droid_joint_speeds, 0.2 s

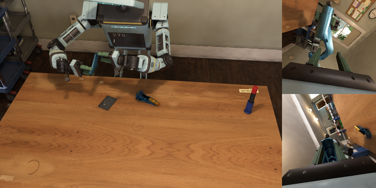R joints 84 46 -49 92 -35 43 -151, 600 -132 1024, 24 97 4, -20 9 -98, 35. L joints 91 11 -39 81 118 -67 55, 533 -75 1086, -24 -97 -5, 29 -12 95, 50. Torso joints 360. Base. Camera 1944 378 2157, -72 -11 -69, -12 99 -3

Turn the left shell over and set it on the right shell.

[0.00, 0.00, 0.00, 0.00, 0.00, 0.00, 0.00, 1.00, 0.02, -0.15, -0.07, -0.05, -0.07, 0.07, 0.01, 0.54, 0.000, 0.000, 0.000, 0.00]
